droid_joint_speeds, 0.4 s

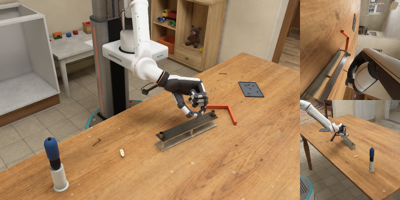R joints 36 41 94 67 66 145, 752 -242 91, 82 -14 -56, 18 98 1, 0, tips 24 58 155, 27 74 157, 9 63 94, -14 59 84, -31 58 76. Torso joints 448. Base. Camera 1223 -973 717, -60 58 -55, 69 73 1

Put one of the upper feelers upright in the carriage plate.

[0.05, 0.04, 0.16, 0.27, 0.16, -0.60, 1.00, 0.000, 0.005, -0.003, 0.002, -0.005, -0.001, 0.000, 0.002, -0.008, 0.001, 0.002, -0.007, -0.002, 0.003, -0.008, 0.000, 0.000, 0.000, 0.000]
